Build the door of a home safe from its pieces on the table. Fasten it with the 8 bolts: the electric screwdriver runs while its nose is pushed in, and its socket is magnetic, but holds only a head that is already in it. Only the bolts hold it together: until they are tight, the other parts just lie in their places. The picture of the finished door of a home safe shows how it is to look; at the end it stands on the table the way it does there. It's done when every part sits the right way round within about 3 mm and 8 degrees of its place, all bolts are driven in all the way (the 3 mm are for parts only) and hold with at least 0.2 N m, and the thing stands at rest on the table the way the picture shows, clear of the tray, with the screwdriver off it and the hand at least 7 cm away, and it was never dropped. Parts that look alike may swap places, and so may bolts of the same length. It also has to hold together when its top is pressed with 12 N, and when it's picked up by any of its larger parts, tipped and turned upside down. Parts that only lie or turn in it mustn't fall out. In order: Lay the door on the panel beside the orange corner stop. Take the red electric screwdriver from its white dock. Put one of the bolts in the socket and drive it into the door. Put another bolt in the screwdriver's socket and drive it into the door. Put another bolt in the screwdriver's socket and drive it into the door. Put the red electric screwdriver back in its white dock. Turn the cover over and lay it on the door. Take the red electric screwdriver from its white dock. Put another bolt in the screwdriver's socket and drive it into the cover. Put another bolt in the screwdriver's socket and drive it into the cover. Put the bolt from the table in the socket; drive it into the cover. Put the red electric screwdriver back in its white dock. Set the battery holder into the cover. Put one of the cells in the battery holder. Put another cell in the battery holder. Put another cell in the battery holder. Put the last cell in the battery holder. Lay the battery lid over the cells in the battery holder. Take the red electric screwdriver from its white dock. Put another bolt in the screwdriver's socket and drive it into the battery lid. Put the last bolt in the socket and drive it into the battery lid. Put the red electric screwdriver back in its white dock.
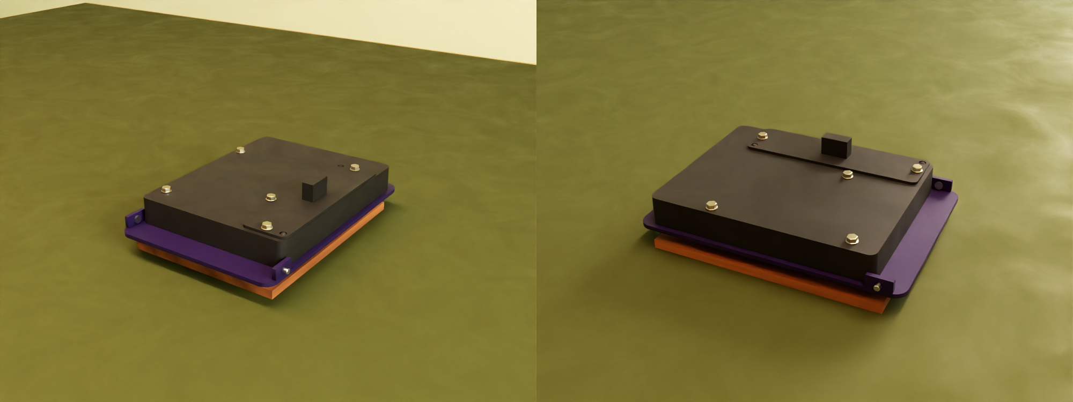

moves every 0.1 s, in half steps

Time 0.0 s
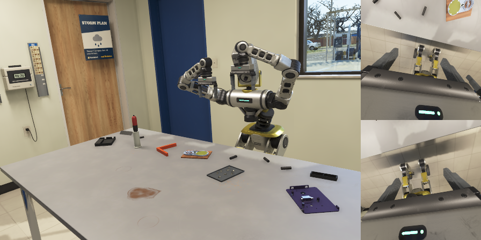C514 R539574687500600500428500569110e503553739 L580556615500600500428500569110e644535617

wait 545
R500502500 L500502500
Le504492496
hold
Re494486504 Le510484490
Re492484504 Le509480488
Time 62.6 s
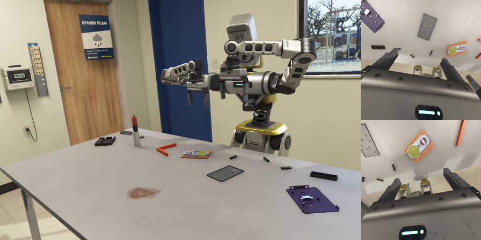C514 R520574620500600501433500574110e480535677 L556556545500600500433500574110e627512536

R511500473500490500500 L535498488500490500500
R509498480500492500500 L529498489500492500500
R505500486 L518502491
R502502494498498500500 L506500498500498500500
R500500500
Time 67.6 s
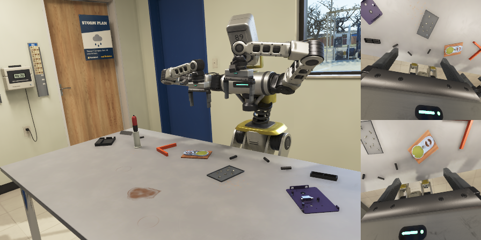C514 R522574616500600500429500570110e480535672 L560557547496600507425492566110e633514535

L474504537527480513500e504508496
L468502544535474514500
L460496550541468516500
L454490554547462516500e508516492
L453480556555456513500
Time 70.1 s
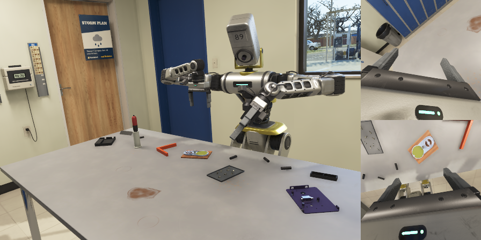C514 R522574616500600500429500570110e480535672 L544572478432551447484561578110e651546527

L636616446559440471500
L633606472557444471500e516522503
L628592492555450473500
L617580509551456476500
L605564519547460478500e512514503
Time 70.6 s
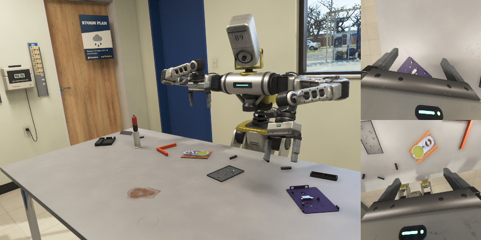C514 R522574616500600500429500570110e480535672 L581601472477590463450521584110e656551529

L593552528543464478500
L582542532539470480500
L570530533533476484500
L557522529529480487500
L545516526526484489500
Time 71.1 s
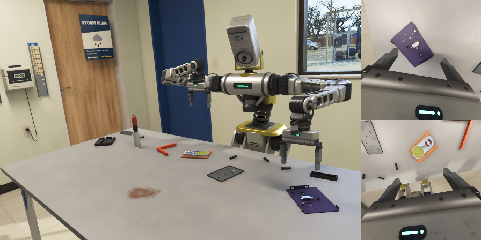C514 R522574616500600500429500570110e480536672 L600610480496600491432504573110e659553530

L535510522520488491500e504510502
Re498494502 L525506515512492495500
L514502507508496498500e502506502
hold
L500504502
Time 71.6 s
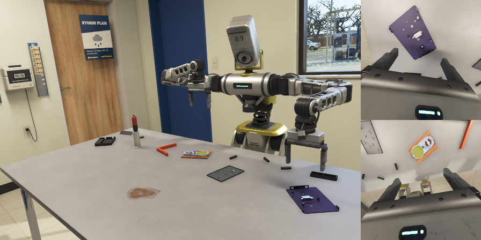C514 R522574616500600500429500570110e480536672 L605612483500600500429500570110e660555530

hold
hold
hold
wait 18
L500504498500506500500
L498510494500514500474
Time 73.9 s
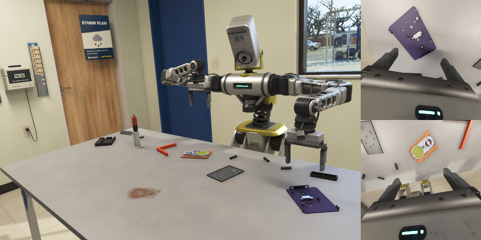C514 R522574616500600500429500570110e480536672 L605612483500600500431500572110e659555530

L493518488500530500500
L491526482500544500460
L489532478500558500473
L487538475498566500470
L487542475498564500500
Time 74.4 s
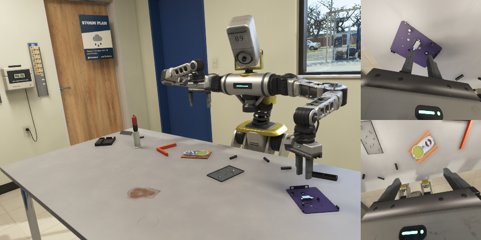C514 R522574616500600500429500570110e480536672 L602620477500600500471500596032e654558528

L491544478500556500500
L493544484500542500500
L496544490498528500500
L498540494498514500500
L500534496
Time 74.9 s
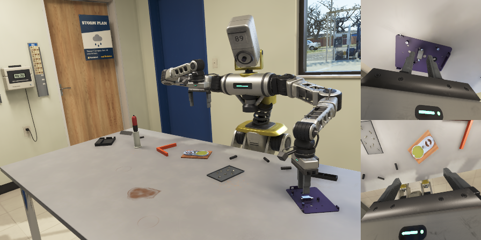C514 R522574616500600500429500570110e480536672 L601630474500600500499500600032e648562527

L500526500500500500500
L500516500
L500508500
hold
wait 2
L500500500
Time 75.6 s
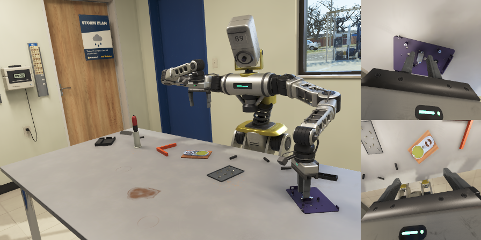C514 R522574616500600500429500570110e480536672 L601635474500600500499500600032e647564527

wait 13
L500504500
L500508500
L500516500e494498498
L500520498
L500520498
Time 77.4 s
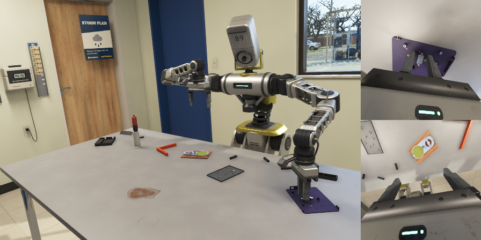C514 R522574616500600500429500570110e480536672 L601637474500600500499500600032e646564527

L500518500
L498510500
hold
hold
L502500500500500500468
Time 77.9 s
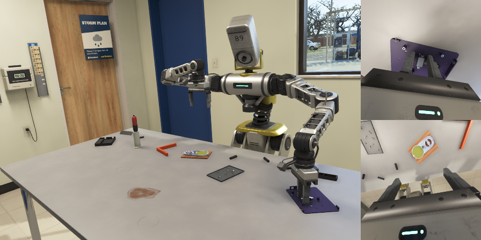C514 R522574616500600500429500570110e480536672 L601640474500600500499500600032e645565527

hold
hold
hold
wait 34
L500498500
L500490500
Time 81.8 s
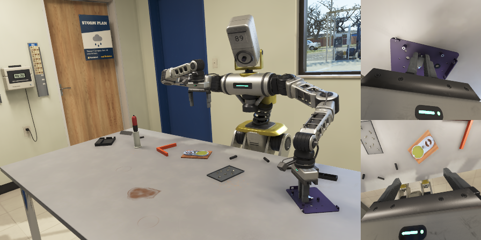C514 R522574616500600500429500570110e480536672 L601640474500600499500501600016e646565527

L500478500
L498454502
L498434502
L500426500
L498430500
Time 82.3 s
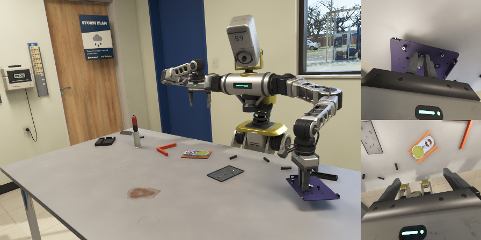C514 R522574616500600500429500570110e480536672 L601628474500600500499500600016e649561527

L500446500
L502462502
L500480502
hold
L500496500
hold
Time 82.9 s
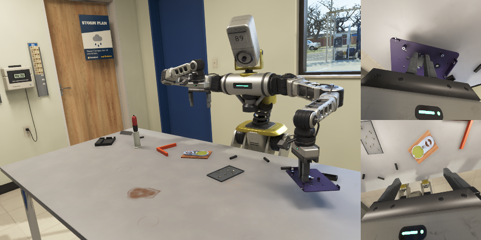C514 R522574615500600500429500570110e480536672 L601620474500600500499500600016e650558527

hold
hold
L500496500500500498500
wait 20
B499500502
R502500498500498500500 L508496502 B498500508
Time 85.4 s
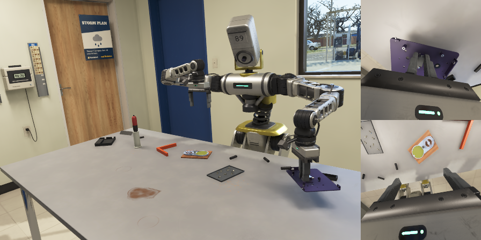C514 R522574615500600500428500570110e480536672 L602620474500600500499500600016e650558527

R504500492500496500500 L522496501500496500500 B496500516
R507500486500494500500 L536498500502494500500 B494500524
R511500481500494500500 L542498502502494498500 B492500532
R511500481500494500500 L542496504500494498500 B490500539
R509500484500494500500 L542496506500492500500 B489499546
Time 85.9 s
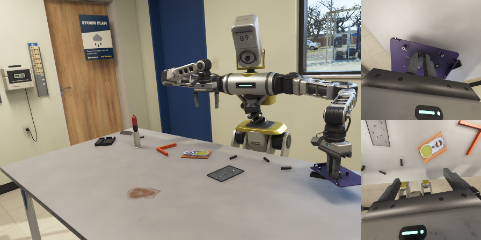C514 R531574605500600501418500557110e482535658 L633620480500600500483500599016e670558538

R509498486500494500500 L540496506500492500500 B487499552
R509498486498494500500 L536496508500494498500 B486499558
R511500487498494500500 L535496510502496498500 B484499563
R514500489500494500500 L533496510502494500500 B483499568
R512500489500494500500 L529496511500494500500 B482499573
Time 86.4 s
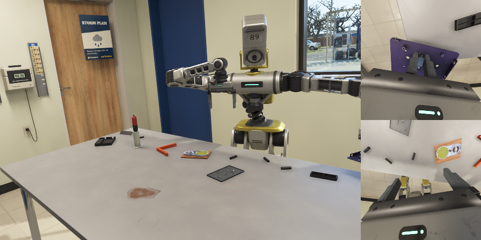C514 R551574594500600500405500531110e490535633 L684620502500600500455500589016e703557566

R510500492500496500500 L527496513500496500500 B481499577
R510500494500496500500 L523496513502496498500 B480499580
R508500496 L517494511 B479498582
R506500496498498500500 L513496511500498500500 B479498584
R504500498498498500500 L508496510500498500500 B479498585
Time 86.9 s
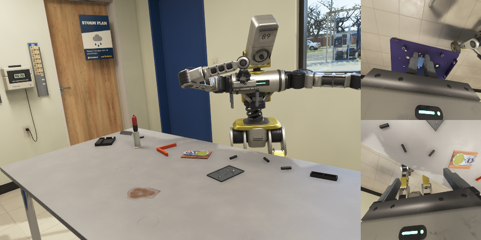C514 R578574589500600500400500499110e508535607 L734620546500600500429500570016e731557613

R504500500500498500500 L506496508 B479499585
R502500500 L504496504 B479498585
B479498584
L498494498 B480498582
R496500500 L496496494 B480499580
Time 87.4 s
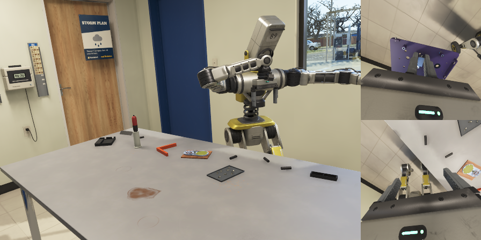C514 R602574593500600500405500470110e532535589 L764620596500600500412500547016e741557664

R494500500 L494496490 B481499577
R490500500500502500500 L491496488502502500500 B482499573
R488500501500504500500 L489494482502504500500 B483499568
R486500499500504498500 L489496476500504500500 B484499563
R486498499500504498500 L491496474500504500500 B486499557
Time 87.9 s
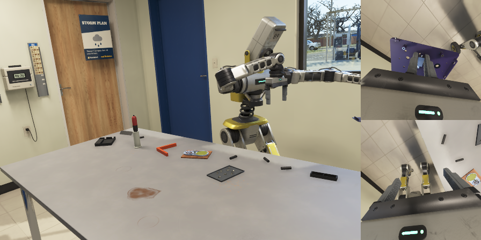C514 R621574604500600500416500446110e553535581 L776620648500600500403500523016e738557705

R484500497500506500500 L491496472502504500500 B488499551
R482500495500506500500 L490496466502506500500e503496474 B489500545
R482500497500506500500e480498503 L492496466500506500500 B490500538
R482500499500506500500 L494494466500506500500 B492500531
R480500497500506500500 L492496462502506500500 B494500524
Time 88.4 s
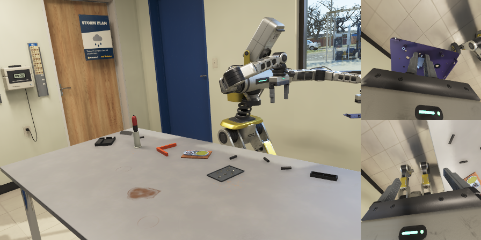C514 R626574610500600500421500439110e562535579 L777620669500600500401500513016e732556724

R480502493500506500500 L492498458502506500500 B496500516
R480500493500506500500 L492496456500508500500 B498500508
R478500495500508500500 L492496458500508500500
R480500495 L492496464502506500500
R488500497500504500500 L495496476502504500500
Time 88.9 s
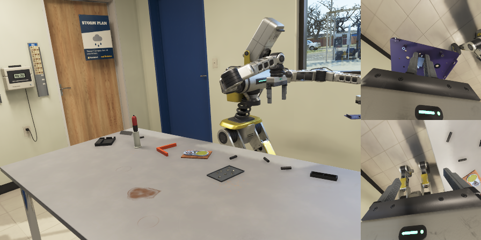C514 R622574609500600500419500442110e559536578 L775620663500600500401500517016e732557720

R494500500 L497496488
L500496496
hold
hold
L498496500
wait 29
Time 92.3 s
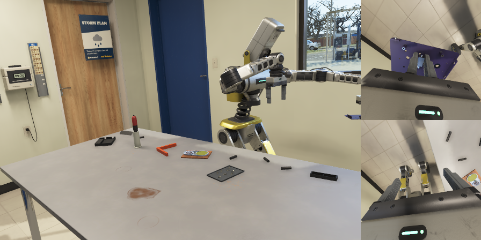C514 R622574609500600500418500442110e559536578 L775620661500600500402500518016e732557719

R498500500 L498496496 B496500495
R492500498500502500500 L497496484500502500500 B487500486
R480500497500506500500 L490494466500506500500 B476501473
R468498498500510500500 L484492451502510500500 B465501461
R466498498500510500500 L479494441502510500500 B456502451
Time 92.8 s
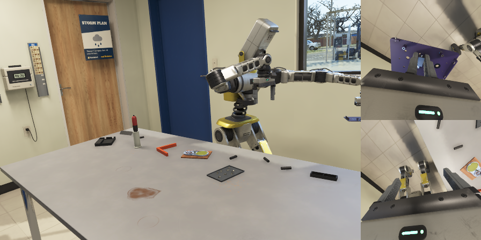C514 R604574617500600500411500454110e542537590 L763620647500600501405499531016e728558711

R466498500500510500500 L475494441500510500500 B448502442
R468498502498508500500 L476494449500508498500 B441503434
R472500501498508500500 L476494457500508498500 B436504428
R478500503500508500500 L478494467500506500500 B433505425
R484500505 L483496479500504500500 B432505424
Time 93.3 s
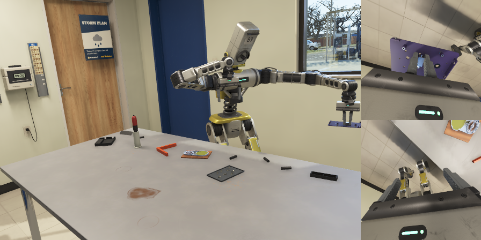C514 R562574650500600500401500486110e497538640 L722620627500600500420500560016e709559698

R492500504500502500500 L489498488500504500500 B433505424
B435505426
R504500500 L504498504500498500500 B439504431
R510498496500498500500 L515496511 B445503438
R514500493500494500500 L525496519502496500500 B452503446
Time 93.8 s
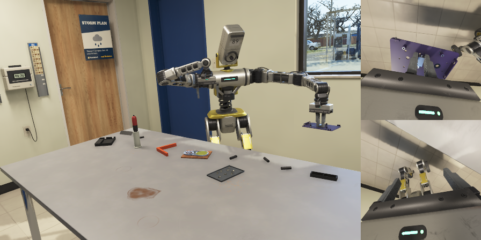C514 R538574691500600500401500511110e471538701 L687620629500600500438500578016e691559700

R520500489500492500500 L533498524502494500500 B461502455
R523500487500492500500 L541500530502492500500 B471501466
R527500485500492500500 L548498532500490500500 B481500479
R527502483500490500500 L552498536500490500500 B491500491
R527500483500490500500 L554498538502490500500e534490538
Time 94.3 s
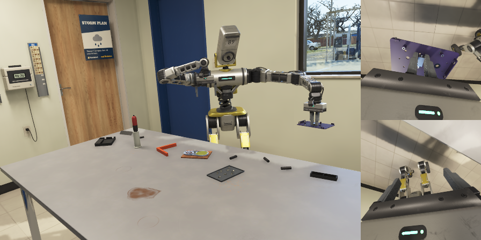C514 R539574704500600499401500511110e470537721 L687620640500600500439500579016e692559711

R523500485502492500500 L541498530502492500500
R514500491500494500500 L523496519502494500500
R506500498 L510494510
hold
L502496502500500498500
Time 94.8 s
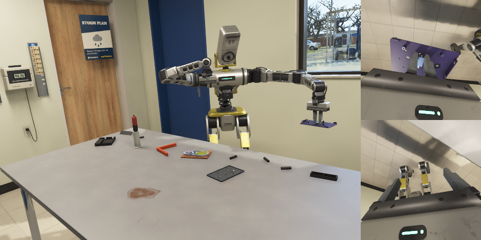C514 R542574701500600500400500508110e473537717 L692620643500600500436500577016e696558715

hold
hold
hold
hold
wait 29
R498500502 L496496498 B505500494
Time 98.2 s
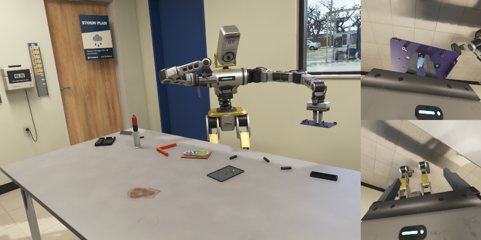C514 R541574701500600500400500508110e473537717 L692620643500600500436500577016e696558715

R492500504500502500500 L485496489500502500500 B514500484
R482500507500506500500 L469498473502506500500 B525499471
R474502511500510500500 L454498464502510498500 B536499459
R475502515500512500500 L446496462500512498500 B546498448
R477500517502510500500 L448496466500510500500 B553497439
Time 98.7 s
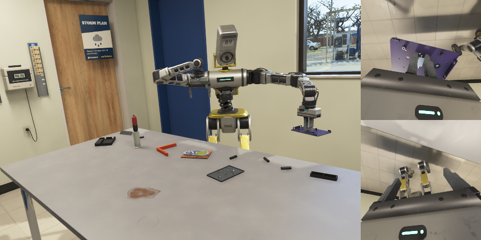C514 R525574694500600499404500529110e462538720 L660620606500600500453500589016e679558682

R481500517502510500500 L451496472502510500500 B559496431
R483500517500508498500 L457496480500508498500 B564496426
R489500513500506500500 L465496486500506498500 B567495423
R492500508500504500500 L478496491500504498500 B567495422
R496500506 L484494497 B566495422
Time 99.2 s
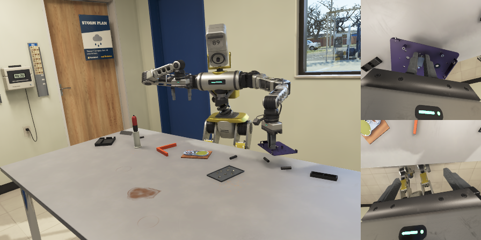C514 R494574683500600500419500559110e442538727 L592620554500600500486500599016e633559622

L496494502 B563496426
R502500500 L508496504500498500500 B559496431
R504500494500498500500 L522496505500496500500 B553497439
R506500490500494500500 L532496504500494500500 B545497448
R507500484500492500500 L544496502500494500500 B535498458
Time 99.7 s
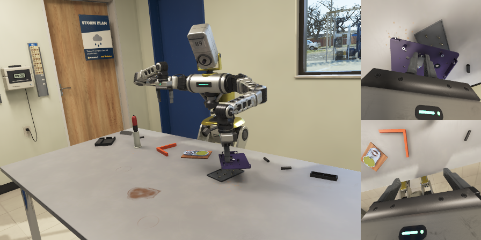C514 R470574676500600500433500574110e428538732 L540620530500600500506500600016e591559585

R507498480500492500500 L552496502500492500500 B525499470
R509498476500490500500 L560494501500490500500 B515500483
R513500473500488502500 L568494499502488500500
R513500473498490502500 L564496499502490500500
R509498482498492500500 L548496500500492498500
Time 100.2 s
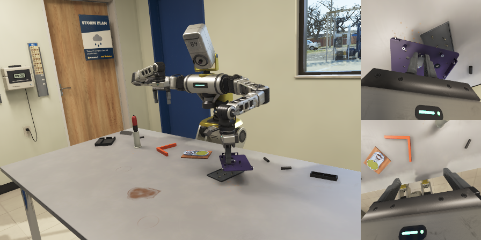C514 R468574669500600499429500571110e425538725 L545620527500600500501500600016e592559579

R504500490 L524496501
R500500496 L508496500
Le502492500
Re502494502
R500500500 L500494502
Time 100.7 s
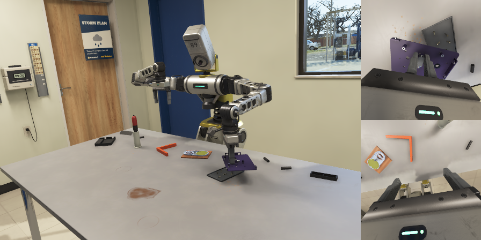C514 R468574668500600499429501570110e426538724 L546620526500600500500500600016e595557579

hold
hold
hold
hold
hold
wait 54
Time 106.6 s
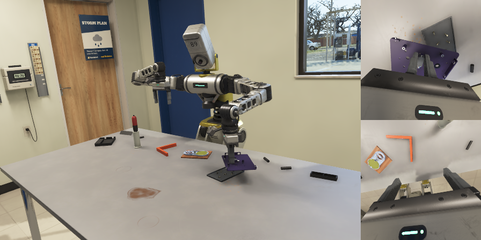C514 R468574668500600499429501570110e426537724 L546620526500600500500500600016e595557579

L496496510500496500500
L491496522502490500500
L482498545504480500500
L473498567504470500500
L464498588506462500500
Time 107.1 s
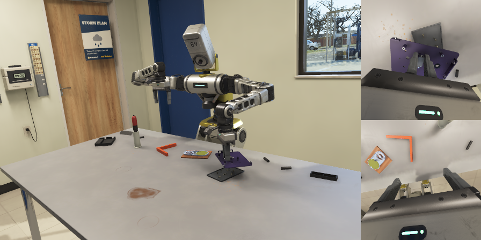C514 R468574668500600499429501570110e426537724 L543620535500600501486499599016e598557580

L459500598508458500500
L457502604508454498500
L455500606508452498500e502496500
L455498606508452500500
L455498608510454500500
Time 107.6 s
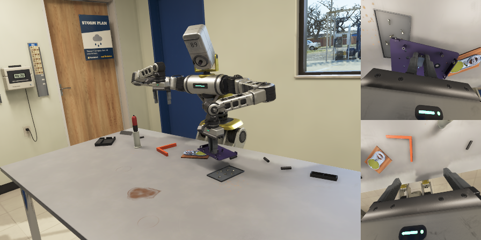C514 R468574668500600499429501570110e426538724 L530621565498600507443493582016e600557581

L455500608510454498500
L455500606510454496500
L457500606510454496500
L457502606510454496500e462504492
L461504598508456498500
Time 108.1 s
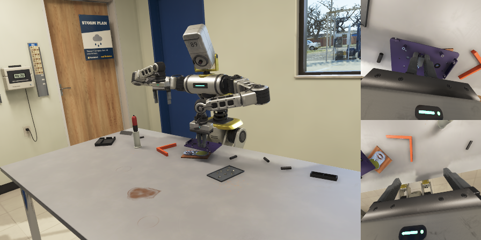C514 R468574668500600499429501570110e426537724 L518622593496599513414490550016e592559579

R500500500 L466510584508462498500
L475518563508472498500
L482526541506482498500
L491530520
L496530506502496500500
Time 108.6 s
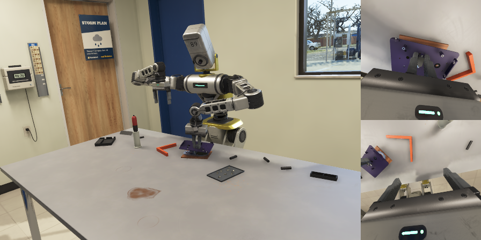C514 R468574668500600499429501570110e426537724 L513629605495599516406490532016e584563578

L500522500
L500514500
L500506500
hold
hold
hold
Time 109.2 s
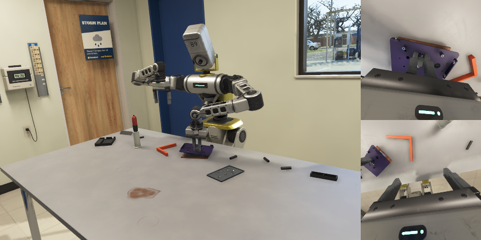C514 R468574668500600499429501570110e426537724 L513632605495599516406490532016e584565579

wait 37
L500498502502500502500
L500500502504502500500
L500504502506502500500
L500504500
L500502502
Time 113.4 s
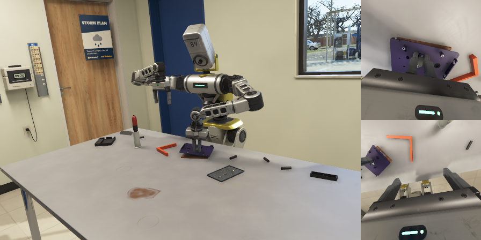C514 R468574668500600499429501570110e426537724 L513633605495598519406489532016e584565579

L498500504502500500500
L498498506
L498498504
L498498504498500500500
L498496506494500496500
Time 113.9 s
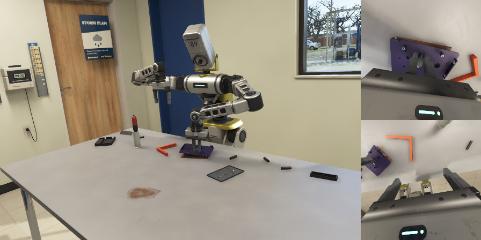C514 R468574668500600499429501570110e426537724 L513634606495598518406490532016e584566579

L498494504488500493500
L500494502484500491500e472488497
L500494500486500493500
L500494500492500496500
L500496498496500498500
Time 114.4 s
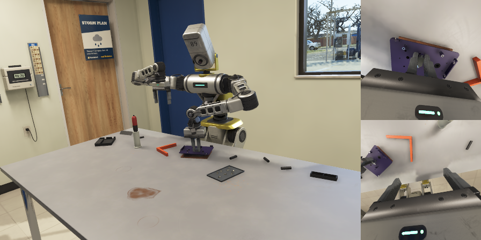C514 R468574668500600499429501570110e426537724 L512633606502600506406500533016e578564578

L500498500
hold
L500498502
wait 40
L500498500
L500502500
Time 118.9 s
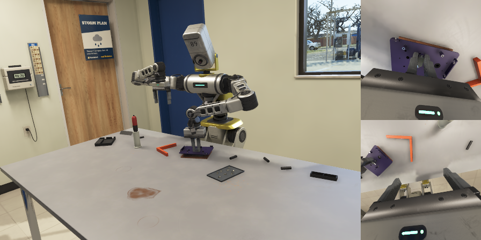C514 R468574668500600499429501570110e426537724 L512633606502600505406500533016e577564578

L500504500500502500500
L500504500
L500502500
L500500502502498500500
L500500502
